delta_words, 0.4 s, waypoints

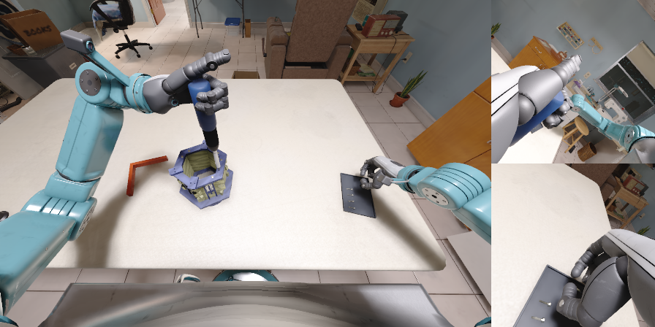R 375 466 263, -18 98 8, 33 -2 94, 3, tips 17 33 106, 18 61 108, 7 43 74. L -42 154 200, 64 -1 -77, -77 -4 -64, 0, tips 66 -94 80, 22 -45 80, 5 -40 77. Base. Head 0 55. Camera 524, 0 82 57, 100 0 0

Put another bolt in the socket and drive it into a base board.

R right 47 down 43 near 3 tipnear 2 cw 4 tipright 15 close 1t500500500i499500500m500500500 L up 1 tipaway 0t497498500i500499496m500499495 B500500500
